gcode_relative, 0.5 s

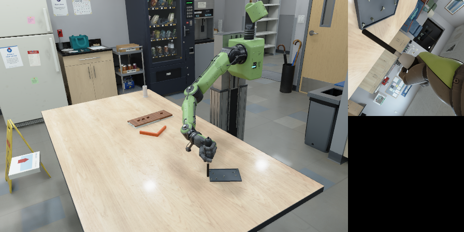R 521 -678 158, 74 -67 -3, 67 75 -3, 0, tips 35 64 102, 20 38 68, 6 37 67, -9 34 62. Base. Camera 1299 -1264 778, -80 45 -40, 50 86 -4

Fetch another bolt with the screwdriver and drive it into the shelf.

G91 G1 X9.6 Y10.4 Z-12.7 A0.7 B0.4 C-1.7 S0.0
